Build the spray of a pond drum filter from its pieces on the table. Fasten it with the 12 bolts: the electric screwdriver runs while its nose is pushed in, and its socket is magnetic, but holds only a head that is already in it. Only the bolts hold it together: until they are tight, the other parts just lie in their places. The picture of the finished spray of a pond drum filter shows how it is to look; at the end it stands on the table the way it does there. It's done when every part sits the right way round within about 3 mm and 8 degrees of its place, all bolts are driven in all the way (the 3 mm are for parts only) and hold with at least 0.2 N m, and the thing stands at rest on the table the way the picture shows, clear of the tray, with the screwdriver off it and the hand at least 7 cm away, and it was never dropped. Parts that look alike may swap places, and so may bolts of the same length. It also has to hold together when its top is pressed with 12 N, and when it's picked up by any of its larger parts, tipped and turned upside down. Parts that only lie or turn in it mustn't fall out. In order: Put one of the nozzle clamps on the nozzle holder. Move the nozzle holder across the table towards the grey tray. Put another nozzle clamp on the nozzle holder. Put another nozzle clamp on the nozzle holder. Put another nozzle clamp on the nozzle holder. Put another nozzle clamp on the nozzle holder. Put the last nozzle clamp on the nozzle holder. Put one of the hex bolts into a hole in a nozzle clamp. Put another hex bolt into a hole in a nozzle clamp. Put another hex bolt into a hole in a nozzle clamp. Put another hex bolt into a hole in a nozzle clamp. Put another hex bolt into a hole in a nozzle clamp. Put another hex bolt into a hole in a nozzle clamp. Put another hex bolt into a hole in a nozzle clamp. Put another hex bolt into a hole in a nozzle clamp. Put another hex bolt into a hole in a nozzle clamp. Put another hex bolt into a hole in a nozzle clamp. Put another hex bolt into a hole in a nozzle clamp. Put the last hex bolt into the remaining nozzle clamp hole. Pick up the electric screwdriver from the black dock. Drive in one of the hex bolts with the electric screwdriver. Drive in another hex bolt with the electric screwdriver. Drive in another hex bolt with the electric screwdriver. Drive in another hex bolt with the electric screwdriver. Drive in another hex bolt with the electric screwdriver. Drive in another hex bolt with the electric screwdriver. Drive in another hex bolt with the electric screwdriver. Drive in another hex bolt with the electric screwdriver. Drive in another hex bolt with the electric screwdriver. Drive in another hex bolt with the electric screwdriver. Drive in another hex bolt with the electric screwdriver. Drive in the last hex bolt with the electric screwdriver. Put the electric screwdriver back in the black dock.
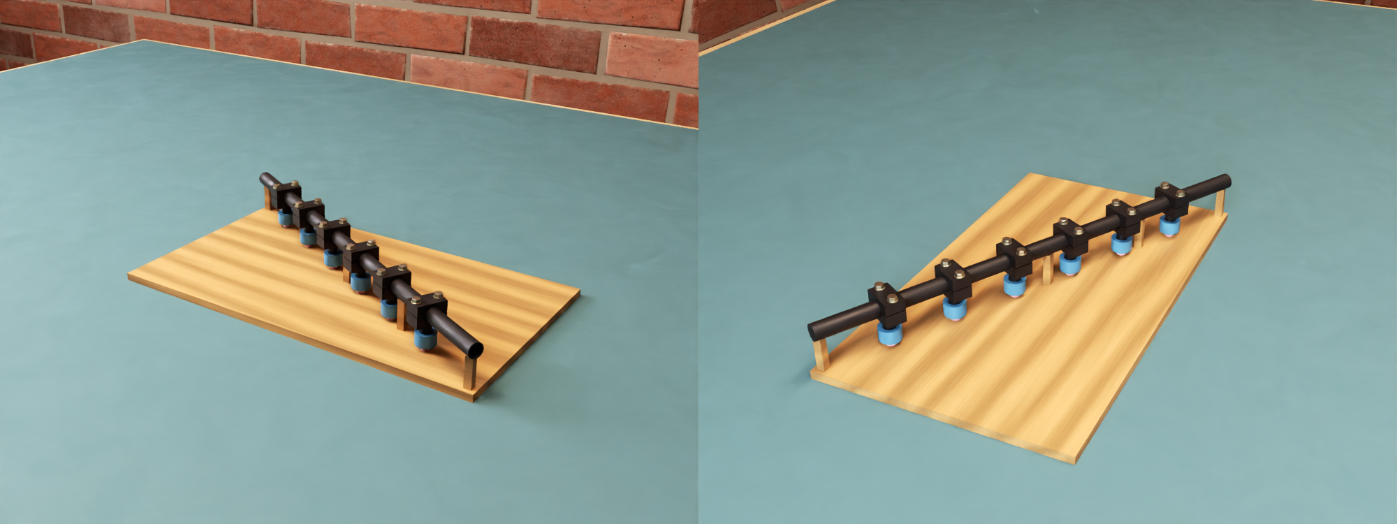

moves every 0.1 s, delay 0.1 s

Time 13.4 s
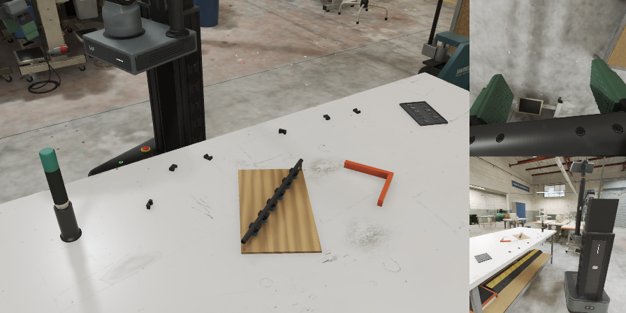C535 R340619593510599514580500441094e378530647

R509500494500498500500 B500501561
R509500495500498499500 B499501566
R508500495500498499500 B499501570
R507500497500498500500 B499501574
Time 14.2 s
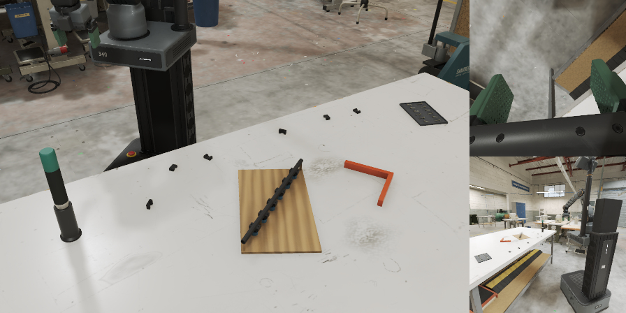C535 R387619572504598517599499483094e397530638

R502499500 B499501583
R501500500 B499501583
B499502582
B499502581
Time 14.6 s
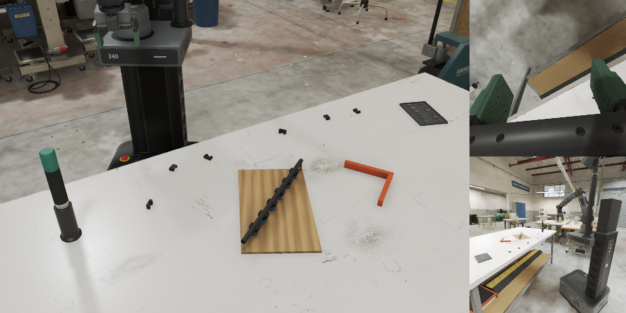C535 R420619572498598518599499512094e408530637

R498500500 B498502578
R497500499 B498502575
R496500499500501500500 B499502572
R495500498500502500500 B499502568
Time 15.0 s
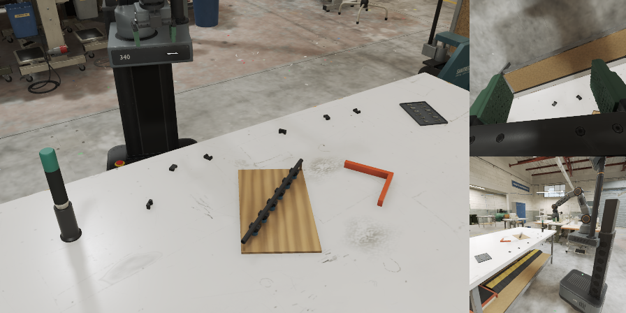C535 R445619578494598517594499535094e419530639

R493500497500502500500 B498502561
R492500497500502500500 B498502556
R492500496500502500500 B498502551
R492500496500502500500 B498502545
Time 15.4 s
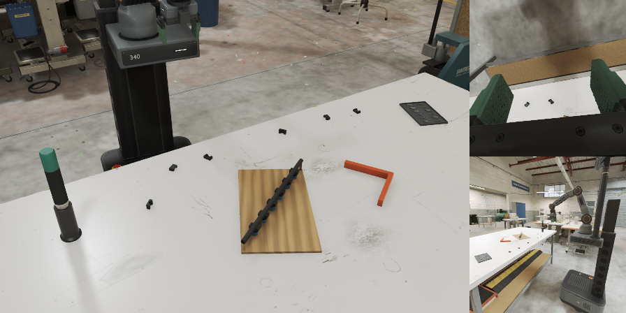C535 R461619585492598516587499549094e426530642

R491500495500503500500 B499502538
R491500495500503500500 B499502532
R490500493500503500500 B499502523
R489499493500503500500 B499503516
